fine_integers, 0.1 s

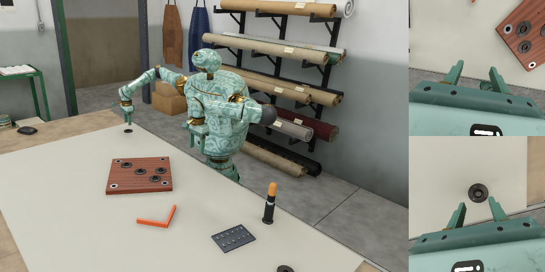R 353 -534 69, 1 0 -100, -9 -100 -1, 52. L 438 282 233, 0 0 -100, 0 -100 0, 60. Base. Camera 1249 1229 863, -61 -67 -42, -75 66 4
35284,-53392,6910,-31331,1424,-82,5207,43764,28207,23339,-31384,-17,-7,5978,0,0,0

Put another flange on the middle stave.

35165,-53580,5317,-30881,5553,-82,4311,43788,28220,23323,-31384,-19,-3,5978,0,-24,0
